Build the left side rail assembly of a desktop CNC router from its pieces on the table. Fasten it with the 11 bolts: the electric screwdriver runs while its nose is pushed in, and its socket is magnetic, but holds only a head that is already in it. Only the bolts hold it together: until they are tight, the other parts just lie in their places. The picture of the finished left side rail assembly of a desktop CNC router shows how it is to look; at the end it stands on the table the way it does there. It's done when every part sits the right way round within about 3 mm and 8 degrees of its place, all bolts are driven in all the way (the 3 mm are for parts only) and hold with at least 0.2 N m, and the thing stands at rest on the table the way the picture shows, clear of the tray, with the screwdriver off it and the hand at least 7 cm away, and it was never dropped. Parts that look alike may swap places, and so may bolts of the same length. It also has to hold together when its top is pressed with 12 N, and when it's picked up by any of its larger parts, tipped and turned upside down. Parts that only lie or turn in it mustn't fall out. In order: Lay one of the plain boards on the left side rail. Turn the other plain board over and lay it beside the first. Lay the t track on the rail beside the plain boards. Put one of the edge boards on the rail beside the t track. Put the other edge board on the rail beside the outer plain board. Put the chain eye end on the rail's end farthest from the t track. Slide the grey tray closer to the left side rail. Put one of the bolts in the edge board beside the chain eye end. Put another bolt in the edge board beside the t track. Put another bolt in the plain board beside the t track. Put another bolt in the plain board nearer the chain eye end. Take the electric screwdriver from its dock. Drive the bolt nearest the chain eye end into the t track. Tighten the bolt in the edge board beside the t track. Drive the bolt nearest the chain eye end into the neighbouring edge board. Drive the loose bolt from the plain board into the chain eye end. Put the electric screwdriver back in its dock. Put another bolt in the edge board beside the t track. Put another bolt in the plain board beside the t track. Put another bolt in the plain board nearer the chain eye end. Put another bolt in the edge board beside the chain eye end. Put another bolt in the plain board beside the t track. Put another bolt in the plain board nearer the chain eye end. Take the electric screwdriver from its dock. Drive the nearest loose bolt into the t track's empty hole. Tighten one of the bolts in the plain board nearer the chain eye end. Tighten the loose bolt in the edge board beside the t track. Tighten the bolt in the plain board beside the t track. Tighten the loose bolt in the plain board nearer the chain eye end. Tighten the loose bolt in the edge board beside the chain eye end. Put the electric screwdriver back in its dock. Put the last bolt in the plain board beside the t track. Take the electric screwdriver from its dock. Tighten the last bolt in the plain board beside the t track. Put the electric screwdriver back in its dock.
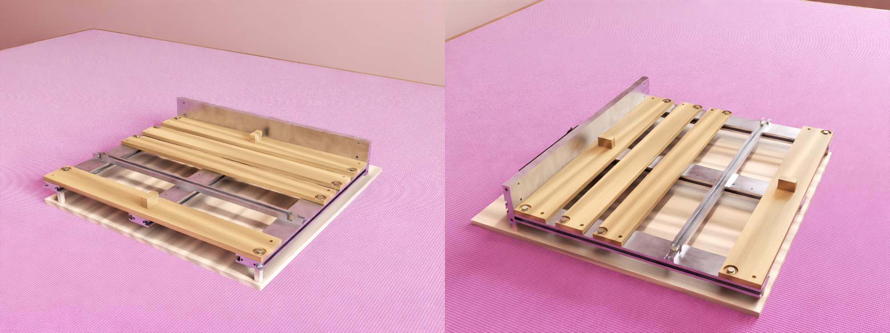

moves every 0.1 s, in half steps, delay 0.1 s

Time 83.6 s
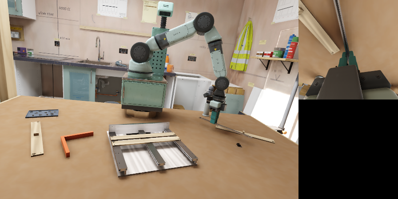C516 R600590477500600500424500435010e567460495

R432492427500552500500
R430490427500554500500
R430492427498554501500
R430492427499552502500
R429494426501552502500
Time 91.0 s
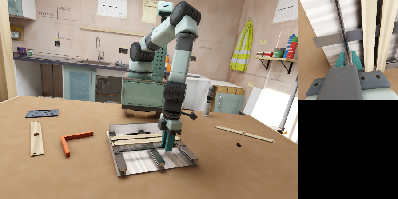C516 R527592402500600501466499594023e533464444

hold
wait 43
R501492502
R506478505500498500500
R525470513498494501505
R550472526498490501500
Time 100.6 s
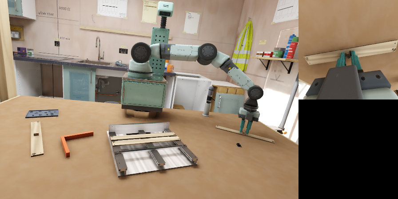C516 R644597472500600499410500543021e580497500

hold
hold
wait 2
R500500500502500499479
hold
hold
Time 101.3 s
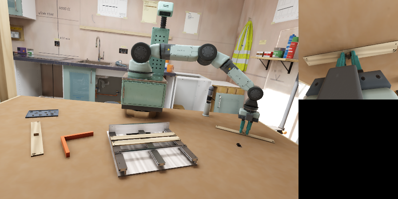C516 R644598471500600500410500543017e580498500

hold
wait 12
R495490497
R489478491500498500500
R470472476500494500500e495450504
R446474460500490500500
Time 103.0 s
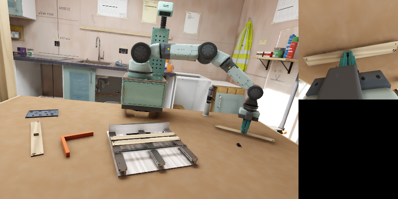C516 R643596471500600500409500542007e579495500

R426478450500488500500
R418484446500486500500
R415488442498484501500
R412490439499484502500
R414490437501484502500
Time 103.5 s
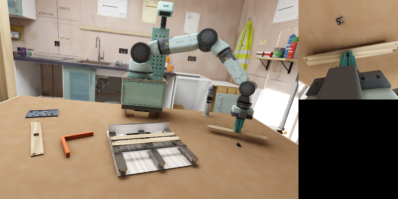C516 R625591458501600500405501531007e575478494

R415488434500484500500
R415488436500484500500
R415490436501484502500
R412492437501484502500
R410490440500486500500
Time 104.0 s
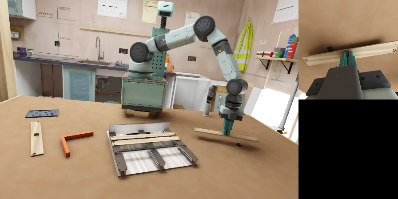C516 R601588440500600500401500516007e565467479

R410488440500486500500
R412488439501484502500
R414492437501484502500
R413494435500486500500
R411494435500484500500
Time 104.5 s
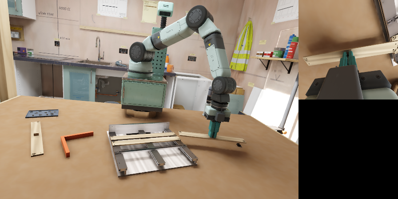C516 R578585424500600500400500502007e552461464

R414492439500484500500
R414492439500484500500
R414490439500486500500
R414492439500486500500
R412494437500484500500
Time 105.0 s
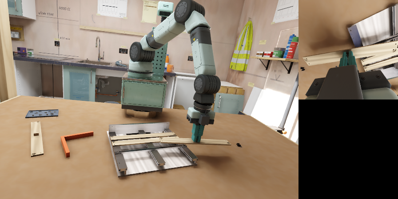C516 R554584407500600501401500487007e536458450

R415496440500484500500
R413496441498484501500
R418496444498486501500
R423498448500488500500
R434504455500488500500
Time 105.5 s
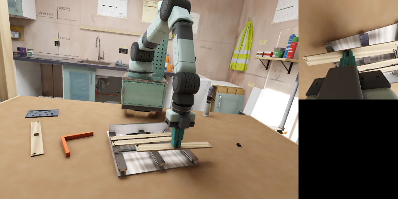C516 R531582390500600500404500473007e519460440

R445512463500490500500
R467518475
R486522488500498500500
R494518495
hold
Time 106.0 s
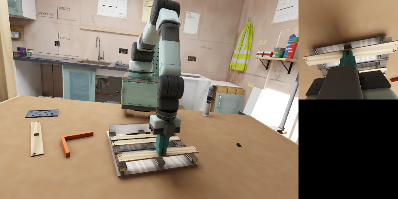C516 R519586382500600501406501466007e510465434

hold
hold
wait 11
R501506498
R503516497
R503518497499500502500
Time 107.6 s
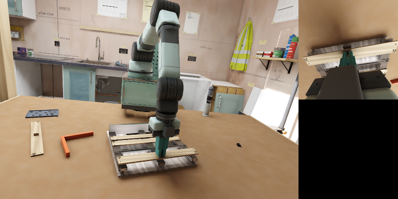C516 R519587381500600500406500466007e510466433

R503510497
hold
hold
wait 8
R499500502
hold
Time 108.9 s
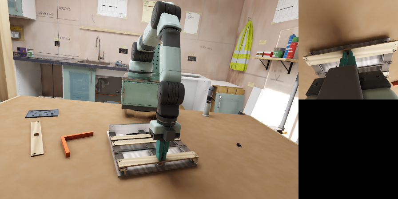C516 R519590381499600500406499466007e512468433

R500500500
hold
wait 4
R500502500
hold
R500502500
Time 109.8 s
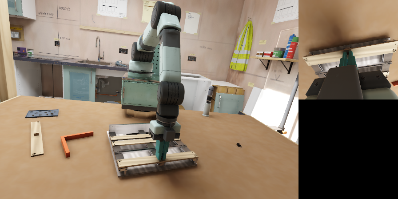C516 R519590381499600500406499466007e512468433

R500502500
hold
hold
R500502500
hold
hold
R501502502
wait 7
R501502502502500499514
R501502502502500499510
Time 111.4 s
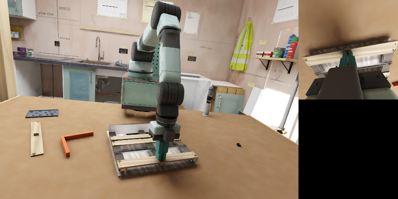C516 R519590381499600500406499466007e512468432

hold
hold
hold
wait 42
R498494499
R492480500500502500500
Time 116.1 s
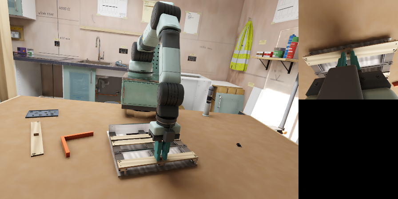C516 R519590381500600500406500466017e511469432

R477468501500506500505
R448472499500516500500
R418478498500524500500
R400490501500528500500
R391494500500530500500
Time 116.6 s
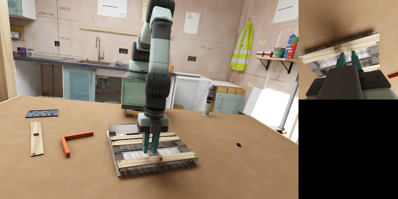C516 R506584381500600500402500479022e505463433

R392500502500530500500
R391500500500530500500
R389500501500532500500
R392500504500532500500
R390504509500532500500
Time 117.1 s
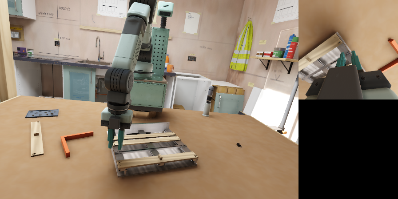C516 R476584381500600500400500508022e489462432

R391506515500532500500
R393506520500532500500
R393502525500532500500
R394500530500532500500
R395500534500532500500
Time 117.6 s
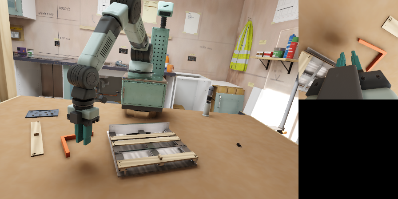C516 R447585386500600500407500537022e473464433

R397502540500532500500
R396504544500532500500
R398504548500530500500
R401502551500530500500
R405502552500530500500
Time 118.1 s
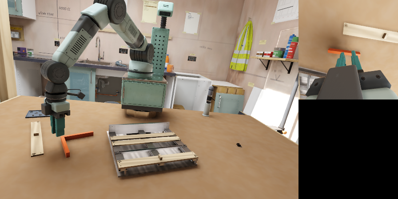C516 R420585398501600500422500562022e457465437

R403504553500530500500
R411508544500528500500
R422512539500526500500
R435518535500522500500
R453522525501514502500
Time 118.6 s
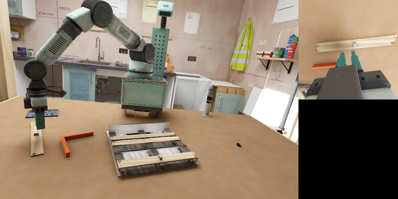C516 R396587410501600500441501581022e442469443

R473528515501508502500
R490526503
R498516501
hold
hold
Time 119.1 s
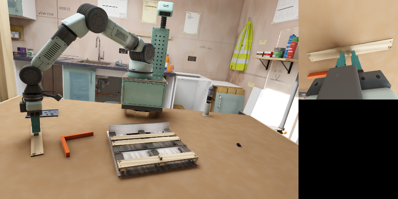C516 R391593413500600500445500584022e437475444

hold
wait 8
R500504500
R499510498
R499512498
R499512498
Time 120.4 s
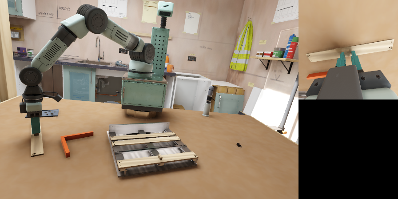C516 R391594412500600500445500583022e437476444

R499512498
R500512500
R500512500
R500510500
R500506500
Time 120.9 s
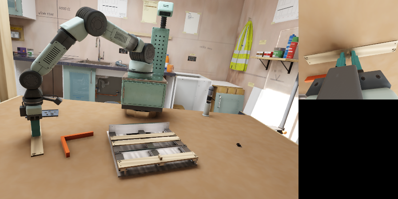C516 R391597412500600500445500583022e437478443

hold
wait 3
R500500500500502500478
hold
R500500500500500500500
hold
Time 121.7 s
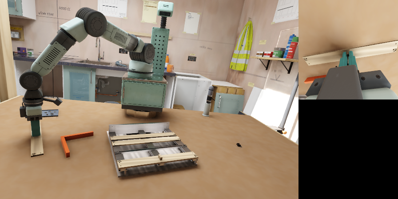C516 R391598412500600500446500584007e436479443

hold
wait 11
R506490498500498500500
R514476498500496500500
R537468497500490500500
R561470496500482500500
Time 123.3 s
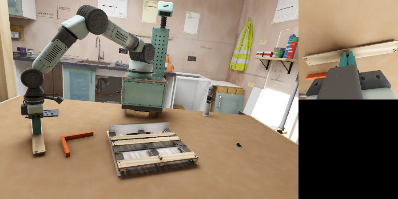C516 R393595412500600500444500583007e438477443

R586476493500474500500
R600480490502470499500
R604484491502468499500
R603486489499468498500
R604488491499468498500
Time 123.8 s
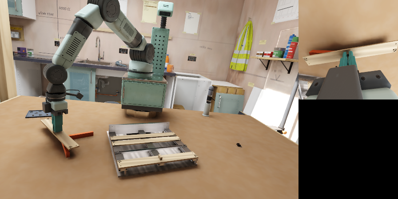C516 R417589410500600500424500565007e449464442

R603488494502468499500
R604486499502468499500
R606484503500468500500
R607484507500466500500
R602484513500464500500
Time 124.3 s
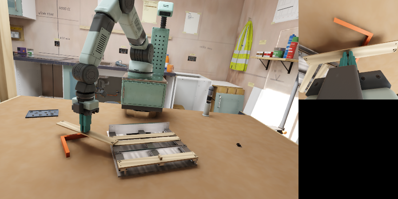C516 R446585409500600500408500539007e464455441

R604484518501462498500
R600486526502464499500
R598486533500462500500
R596486540500462500500
R593486543502462499500
